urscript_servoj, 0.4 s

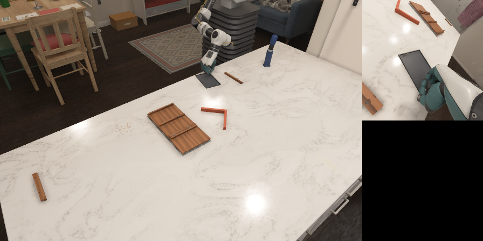R joints 15 46 82 14 -83 71, 431 -612 10, -2 6 -100, 25 -97 -7, 0, tips 18 38 106, 19 51 107, 6 43 69, -10 41 61, -21 40 55. Torso joints 276. Base. Camera 1414 -1541 832, -60 43 -67, 59 81 -1
servoj([0.2566, 0.8062, 1.4341, 0.2455, -1.4427, 1.2309])
rq_move(255)
set_thumb([0.018, 0.038, 0.106])
set_index([0.019, 0.051, 0.107])
set_middle([0.006, 0.043, 0.069])
set_ring([-0.010, 0.041, 0.061])
set_little([-0.021, 0.040, 0.055])
set_torso([0.276])
set_base([0.000, 0.000, 0.0000])

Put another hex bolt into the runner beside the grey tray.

servoj([0.3083, 0.7545, 1.4488, 0.1716, -1.4203, 0.9967])
set_index([0.019, 0.050, 0.106])
set_middle([0.006, 0.043, 0.072])
set_ring([-0.010, 0.040, 0.063])
set_little([-0.021, 0.039, 0.057])
set_base([0.000, 0.000, -0.0002])
